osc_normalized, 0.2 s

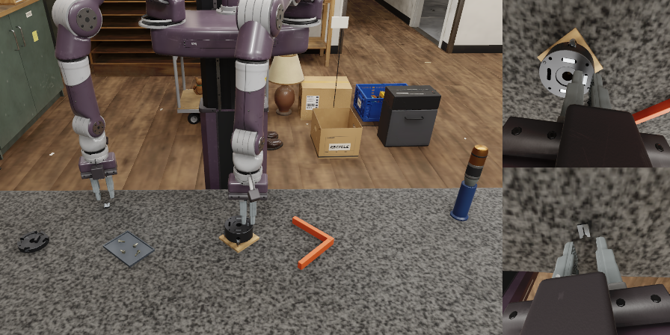R 260 -377 35, 0 1 -100, 24 -97 -1, 27. L 426 41 69, 0 0 -100, 5 100 0, 12. Base. Camera 1277 28 748, -85 2 -53, 2 100 0

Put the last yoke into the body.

[-0.001, 0.008, -0.047, 0.000, 0.000, 0.000, 0.43, -0.001, -0.005, 0.113, 0.000, 0.000, 0.000, 0.75, 0.000, 0.000, 0.000]
